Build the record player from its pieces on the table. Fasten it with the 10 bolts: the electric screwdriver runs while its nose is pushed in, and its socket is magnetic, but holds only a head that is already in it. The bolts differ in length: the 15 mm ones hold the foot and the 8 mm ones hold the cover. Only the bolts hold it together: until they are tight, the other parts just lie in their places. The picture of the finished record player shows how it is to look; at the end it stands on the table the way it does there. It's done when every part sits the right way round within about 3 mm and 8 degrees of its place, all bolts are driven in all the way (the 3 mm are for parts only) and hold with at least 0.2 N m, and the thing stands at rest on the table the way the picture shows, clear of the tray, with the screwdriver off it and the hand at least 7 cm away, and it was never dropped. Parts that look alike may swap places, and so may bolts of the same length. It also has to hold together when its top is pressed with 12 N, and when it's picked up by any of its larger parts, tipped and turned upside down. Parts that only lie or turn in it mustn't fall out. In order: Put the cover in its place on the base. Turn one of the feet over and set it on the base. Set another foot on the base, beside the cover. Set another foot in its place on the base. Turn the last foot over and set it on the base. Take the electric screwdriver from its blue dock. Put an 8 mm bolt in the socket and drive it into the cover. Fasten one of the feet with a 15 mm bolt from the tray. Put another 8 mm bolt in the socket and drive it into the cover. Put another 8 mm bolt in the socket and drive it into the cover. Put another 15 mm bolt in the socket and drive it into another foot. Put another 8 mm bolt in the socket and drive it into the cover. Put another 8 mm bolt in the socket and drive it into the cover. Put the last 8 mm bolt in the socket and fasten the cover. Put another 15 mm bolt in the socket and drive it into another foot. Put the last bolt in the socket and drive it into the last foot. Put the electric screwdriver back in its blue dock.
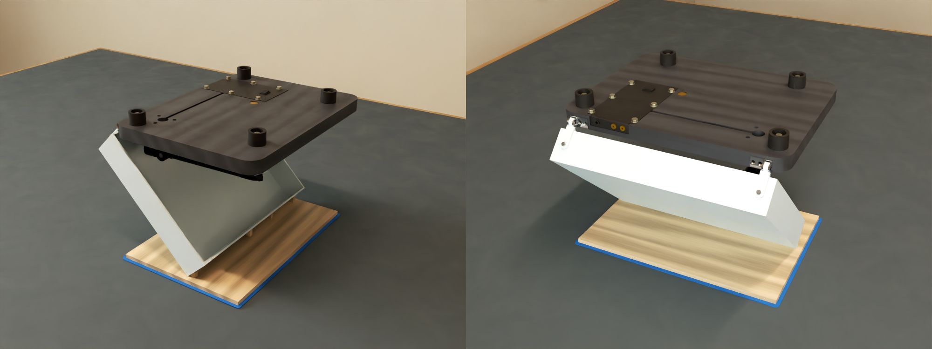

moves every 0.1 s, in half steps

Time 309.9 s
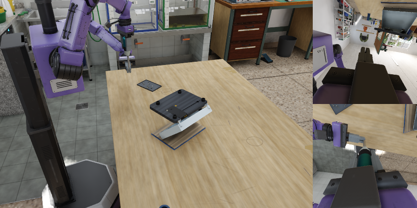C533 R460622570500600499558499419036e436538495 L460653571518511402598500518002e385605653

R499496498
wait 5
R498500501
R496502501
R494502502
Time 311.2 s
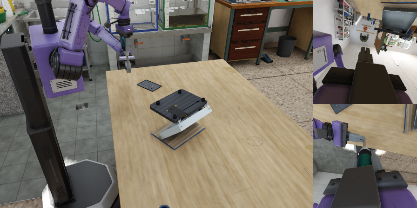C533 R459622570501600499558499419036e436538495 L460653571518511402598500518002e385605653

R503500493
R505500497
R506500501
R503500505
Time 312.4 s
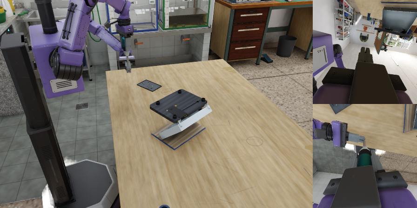C533 R459622570500600499558499419036e436538495 L459653571518511402598500518002e385605653

R500500500501536502500e500500500
R498500501500548500500e498500501
R497500502500554500500e500500500
R497502502500554500500e504502499
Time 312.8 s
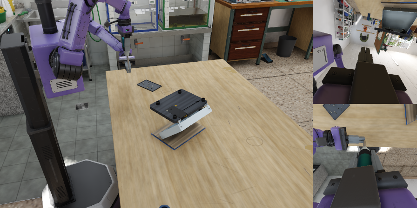C533 R459622570500600499540499408036e435538495 L459653571518511402598500518002e385605653

R498502501500550500500
R498502501
hold
hold
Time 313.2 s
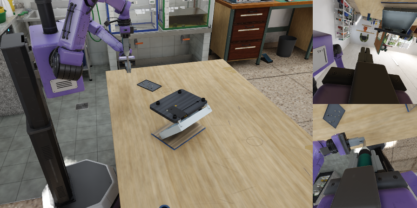C533 R459622570500600499520499402036e435538496 L459653571518511402598500518002e385605653

R500500500500502500500
hold
hold
L500498500
R500502500500508500500
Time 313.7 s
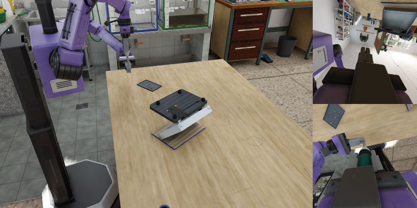C533 R459622570500600499519499402036e435538496 L460653571518511402598500518002e385605653

R500500500500524500500e506500498
R498500501500538500500e508502497
R498500501500548500500
R498502501500552500500e506502498
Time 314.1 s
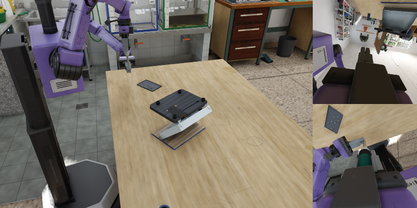C533 R459622570500600499500499400036e435538496 L460653571518511402598500518002e385605653

R499500503500556500500
R498500501500548500500
R500500500500534500500
hold
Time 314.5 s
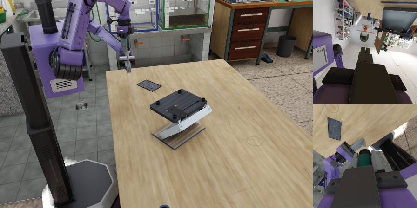C533 R459623571499600499477499403036e434538496 L460653571518511402598500518002e385605653

hold
hold
hold
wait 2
L500500500500500500514
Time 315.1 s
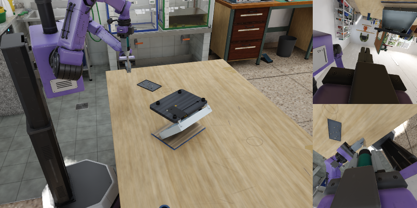C533 R459623571499600499475499403036e434538496 L460653571518511402598500518002e385605653

L500500500500500500508
hold
hold
R500494500
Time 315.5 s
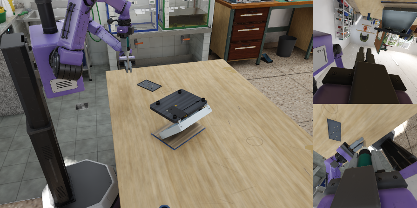C533 R459623571499600499475499403036e434538497 L460653571518511402598500518010e385605653

R500484500
R499476498e507498488
R499468498
R501470497e514500485
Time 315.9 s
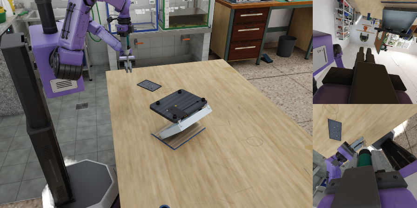C533 R459620571499600499475499403036e434538495 L460653571518511402598500518010e385605653

hold
hold
hold
hold
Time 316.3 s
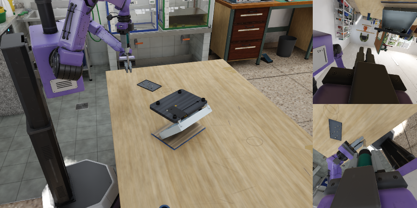C533 R459618571499600499475499403036e436538494 L460653571518511402598500518010e385605653

hold
hold
hold
hold
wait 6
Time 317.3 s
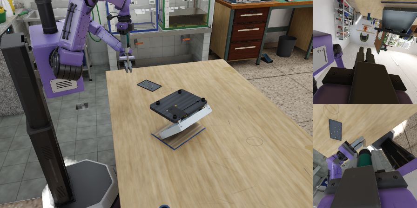C533 R459618571499600499475499403036e436538494 L460653571518511402598500518010e385605653

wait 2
R503496493500498500500 L498502504
R508496487500496500500 L497504509
R519496468500492500500e525500466 L496510522503500501500
R533496446500486500500e541502443 L496516534506500498503
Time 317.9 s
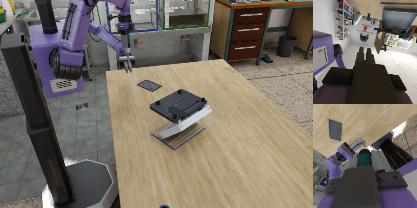C533 R461618568499600499477499403036e436538493 L459654573518511402598500518011e384605653

R549502416500480500500 L499524542518502495503
R562506392500474500500 L503530544534504489496
R569510378498470501500e543508393 L508534543550508481500
R573512373498468501500 L513538540562514474500
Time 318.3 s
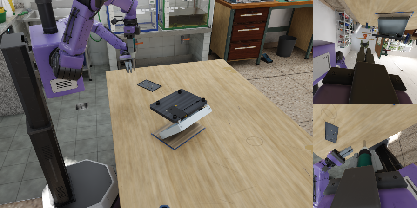C533 R470619553499600499490499400036e443538479 L460658580517526405598491515008e383602654

R576512373498468501500 L520540540570520467500
R577514375498468501500 L527542542572526460500
R579512374498468501500e532534391 L530542547569532455500
R579512374498468501500 L532542551567538452500
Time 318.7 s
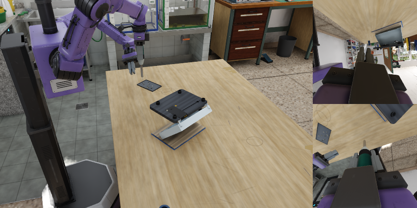C533 R481621534499600499507499400036e449541463 L463665586514555418595469495008e387593652

R579510371498468501500 L532542553562544453500
R577510372498468501500 L534540554561550454500
R577510372500468500500e515556401 L533540555557554456500e539482476
R576510373500466500500e521574396 L534540557554558458500
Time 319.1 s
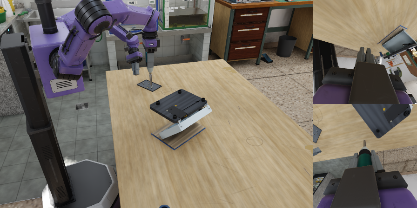C533 R493623515499600499524499403036e452548447 L468671594511575435579454460008e393589648

R576510373498466501500e529598390 L536542556552562462500
R579508374498466501500e533618395 L538542556550566463500
R580508373498468501500e530628405 L538542556548570467500
R583510373499468498500 L538540559547572470500
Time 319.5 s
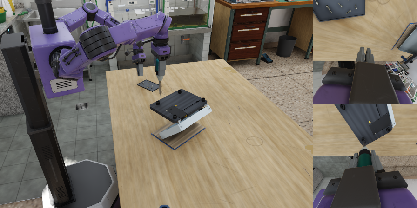C533 R505624496498600499541500409036e456564431 L474678603507588453550456425008e399589644

R579512374499470498500e506596438 L535540558545574474500
R574514377497470499500 L535540558542576476500
R562516392498474501500 L535540558540578480500
R553518411498478501500 L537542557539578483500
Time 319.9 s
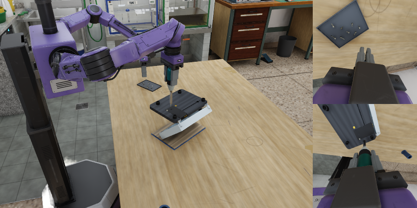C533 R516627478498600499554500416036e457578422 L480684612504596472510471405008e405591640

R538518438498484501500 L537540557537580487500
R525516461 L535540558537580490500e539534471
Re501514494 L533536555534578494500
R505504494 L528534551531572496500
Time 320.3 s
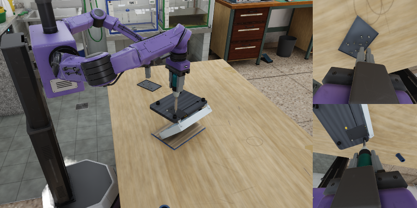C533 R520629472498600498559500419036e457581420 L486690621501599489468490406008e412596636

L524528542525560498500
L519520531519544499500
L514512520513528501500
hold
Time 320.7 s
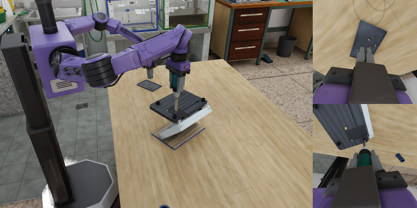C533 R520630472498600498559499419036e457582420 L489693626499600499447498415008e415600632

hold
hold
L498500501
hold
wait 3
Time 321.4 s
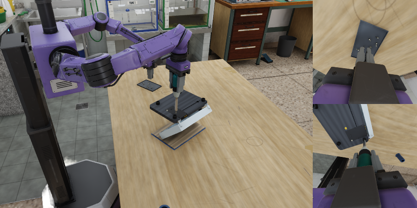C533 R520630472498600498559499419036e457582420 L489693626499600500446499416008e416600632

hold
hold
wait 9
R497498499
R494500499
